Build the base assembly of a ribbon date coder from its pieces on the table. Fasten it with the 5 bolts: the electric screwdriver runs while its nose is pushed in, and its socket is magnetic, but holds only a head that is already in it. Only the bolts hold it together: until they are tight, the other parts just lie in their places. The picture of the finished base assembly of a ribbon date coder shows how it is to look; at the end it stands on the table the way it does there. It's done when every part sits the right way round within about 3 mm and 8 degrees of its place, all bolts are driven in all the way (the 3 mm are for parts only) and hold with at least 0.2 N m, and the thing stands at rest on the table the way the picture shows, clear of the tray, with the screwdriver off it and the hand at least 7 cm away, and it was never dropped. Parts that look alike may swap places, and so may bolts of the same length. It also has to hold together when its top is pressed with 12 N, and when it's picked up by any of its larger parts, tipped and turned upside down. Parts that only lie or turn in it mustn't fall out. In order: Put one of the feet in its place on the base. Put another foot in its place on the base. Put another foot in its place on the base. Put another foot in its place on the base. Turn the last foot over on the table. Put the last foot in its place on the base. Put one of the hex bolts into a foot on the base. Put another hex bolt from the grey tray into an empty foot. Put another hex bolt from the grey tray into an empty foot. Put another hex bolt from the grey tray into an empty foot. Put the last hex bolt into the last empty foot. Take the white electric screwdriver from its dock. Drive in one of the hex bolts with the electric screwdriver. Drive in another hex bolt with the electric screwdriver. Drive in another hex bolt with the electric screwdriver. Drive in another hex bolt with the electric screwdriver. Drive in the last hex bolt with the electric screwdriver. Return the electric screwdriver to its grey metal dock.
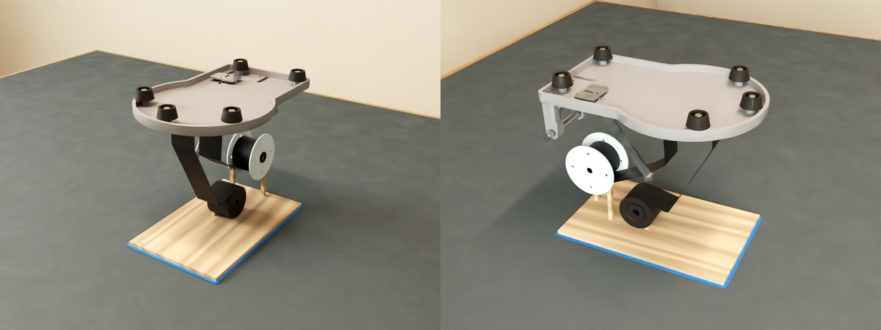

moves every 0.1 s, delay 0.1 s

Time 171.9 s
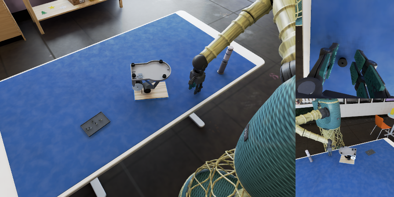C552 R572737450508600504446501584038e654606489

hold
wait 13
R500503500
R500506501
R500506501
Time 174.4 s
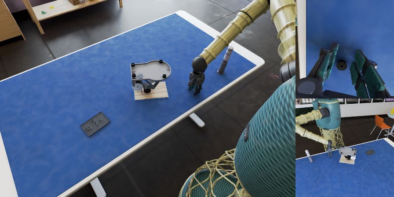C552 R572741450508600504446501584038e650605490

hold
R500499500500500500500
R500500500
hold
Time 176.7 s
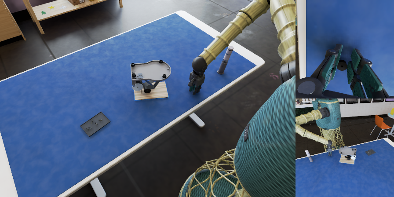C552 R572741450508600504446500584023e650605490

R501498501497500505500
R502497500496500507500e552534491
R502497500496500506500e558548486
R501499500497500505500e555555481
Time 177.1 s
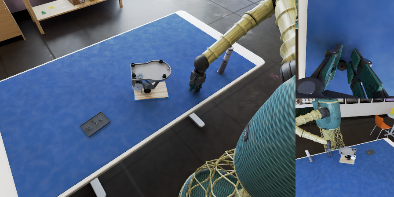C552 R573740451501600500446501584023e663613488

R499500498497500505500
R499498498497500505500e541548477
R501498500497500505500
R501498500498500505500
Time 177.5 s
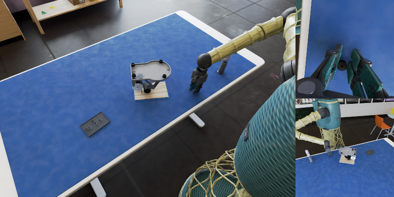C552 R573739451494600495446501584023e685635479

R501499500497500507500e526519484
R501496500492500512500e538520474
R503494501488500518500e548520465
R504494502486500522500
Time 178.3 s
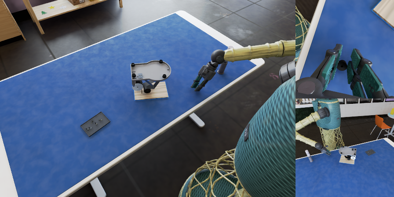C552 R575736452453582469446500584023e717657451

R504500502488500519500e514543458
R502501501491500515500
R501501500493500511500
R501500500495500507500
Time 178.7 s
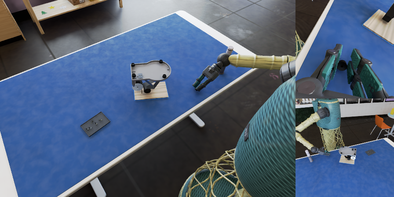C552 R577736453434562458446500584023e724674433

R500500500497500505500
R500501500498500503500e500504496
R500501500498500502500e500498501
hold
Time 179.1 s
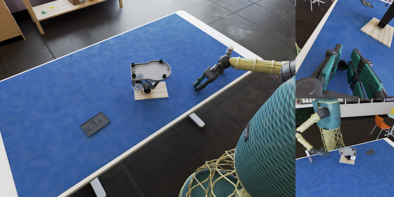C552 R577736454427551454446500584023e724679429

R500500500500500500514
R500500500500500500513
hold
R500500499
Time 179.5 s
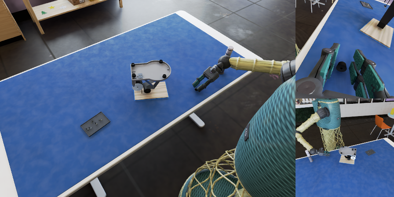C552 R577736454427550453446500584038e724679429

hold
hold
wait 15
R500499500501500499500
R499499500503500496500
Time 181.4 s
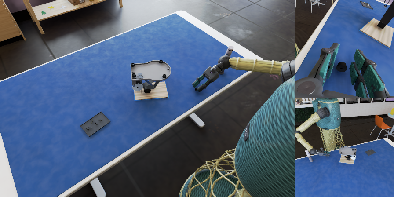C552 R577736454427550453446500584036e724679429

R498499499505500492500
R497499497508500488500
R496500497511500484500e492455540
R495500497513500480500
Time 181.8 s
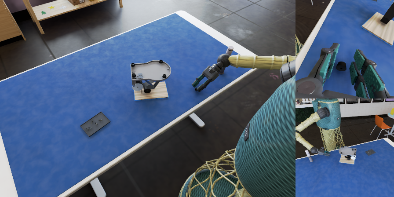C552 R577736454433561457446500584036e724669437

R494500497514500478500e474449550
R495501496514500478500
R496502496514500478500
R496502497513500479500
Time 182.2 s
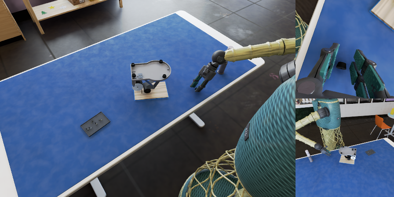C552 R575737452456585472446500584036e713648457

R496502498513500479500e448470542
R496502498512500481500e447475536
R497501498511500483500e444472534
R499500499510500485500e440460533
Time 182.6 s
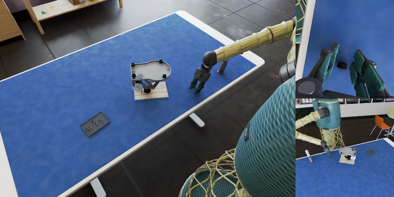C552 R573738451484598489446500584036e692635475

R500502498508500486500e437457528
R498500499506500490500
R499501498505500492500e455471513
R501501499503500495500e470481508
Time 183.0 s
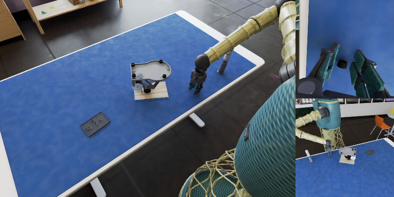C552 R573739451501600501446500584036e668619487

hold
hold
hold
hold
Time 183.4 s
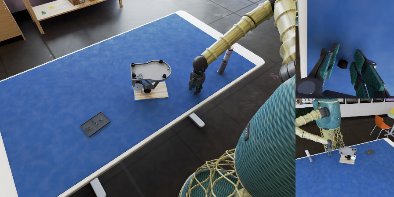C552 R573739451507600504446500584036e660614489

hold
hold
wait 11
R500498500
R501496501
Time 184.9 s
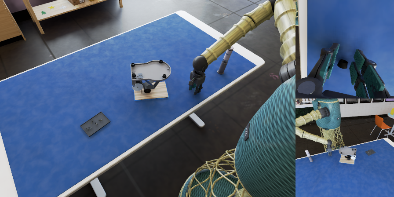C552 R573739451507600504446500584036e660614489

R501499501
R501503500
R500504500
R500503500
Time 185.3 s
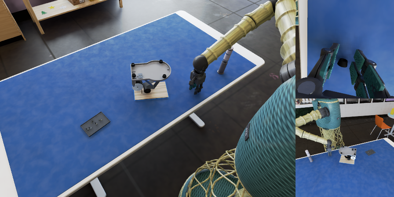C552 R573739451507600504446500584036e661615488

R500502500
hold
R500500499
R500500499500500500483
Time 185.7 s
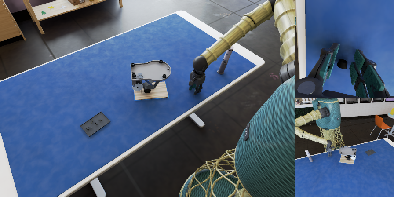C552 R573740451507600504446500584036e660614489

hold
hold
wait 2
R500499500500500500495
hold
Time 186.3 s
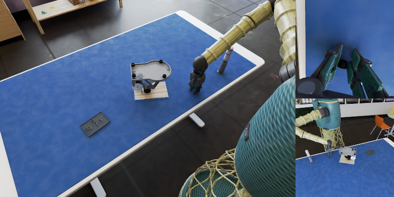C552 R573741451507600504446500584023e660614489

R500500499
hold
hold
hold
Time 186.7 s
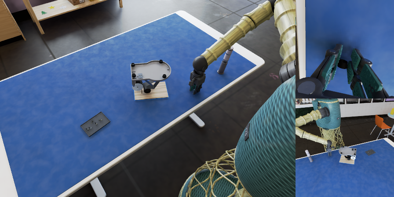C552 R573741451507600504446500584023e660614489

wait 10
R500499500499500501500
R500498500497500504500
R501497500495500508500e549530486
R502496500493500511500
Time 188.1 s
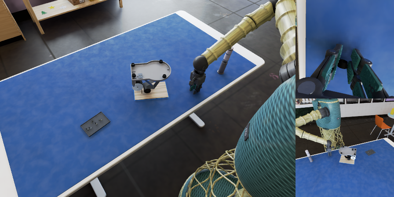C552 R573740451505600502446501584023e664616487

R502497500493500512500e560540474
R501497501492500514500e554531473
R501496501489500518500e556524468
R504494502485500522500e563522460
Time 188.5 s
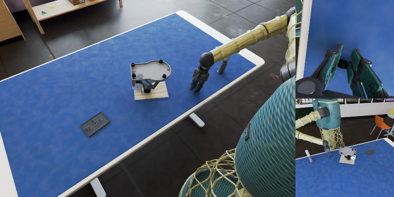C552 R573739452488599492446500584023e687632478

R506494502485500524500
R505499503486500524500
R504501504486501523500
R504500504486501522500e534541457
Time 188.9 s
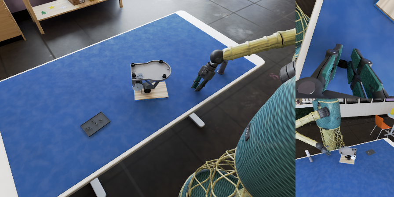C552 R575737453457586472446500584022e711642461

R505500502487500521500
R504501501489500518500
R502501501491500514500
R500501501494500510500
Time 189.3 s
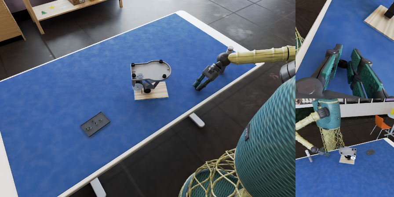C552 R578737454434562458446500584022e723660443

R501501500496500506500
R501500499497500504500
R500500500
R500501500499500501500
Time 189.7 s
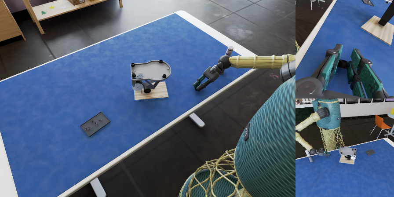C552 R578737455427551454446500584022e724669436

R500500500499500501500
R500500499500500501515
R500499499500500500513
hold
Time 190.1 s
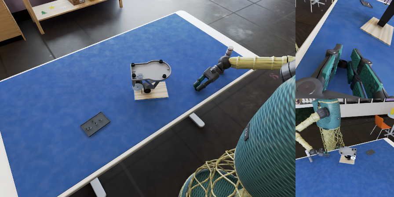C552 R578738455427550454446500584022e724671435

hold
hold
hold
hold
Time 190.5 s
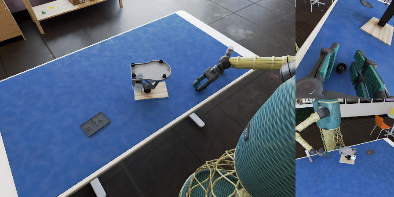C552 R578738455427550453446500584035e724670435

hold
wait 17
R500499500501500499506
R500496500502500497500e501492505
R500494500505500493500
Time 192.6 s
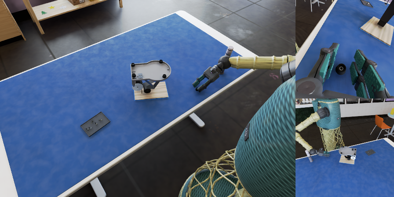C552 R578737455427551454446500584043e724670436

R500494500508500487500
R498495499512500481500e487442544
R497497498514500478500
R496498497515500476500e468446548
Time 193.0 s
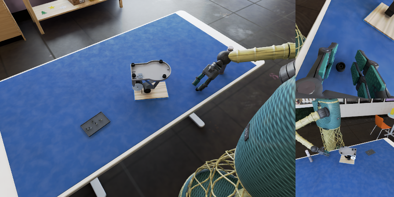C552 R578735455438568461446500584042e722653447

R498499497515500475500
R499500499516500475500
R500501500516499476500
R500501501515500477500
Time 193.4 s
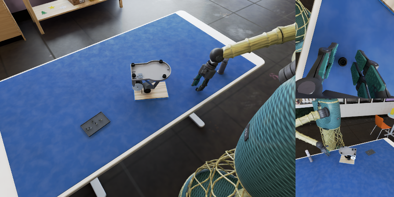C552 R577735454471594481446500584042e707634466

R500502501513500480500
R501502501510500484500
R503502502506500490500
R503502501503500494500
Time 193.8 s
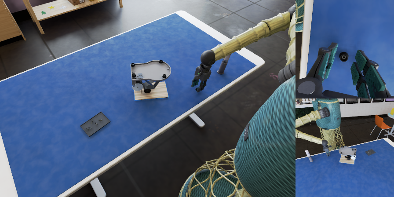C552 R578736455496600498446500584042e687627479

R502502500
R500500500501500499500
hold
hold
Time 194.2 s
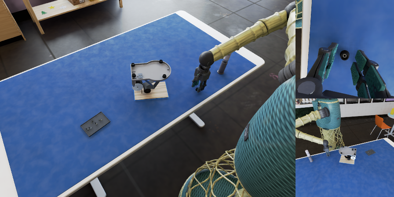C552 R578737455500600499446500584042e683625481

hold
R500500500
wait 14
R500500499
R500504500
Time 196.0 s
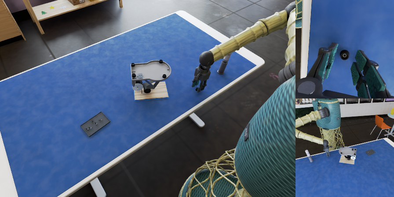C552 R578737455500600500446500584042e683625481

R501508501
R501508501
R501506500
R500504499
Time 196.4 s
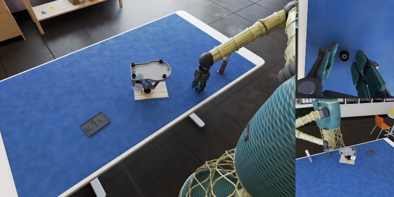C552 R579740455500600500446500584042e682625481

R500502498
R500502498
R499501499
hold
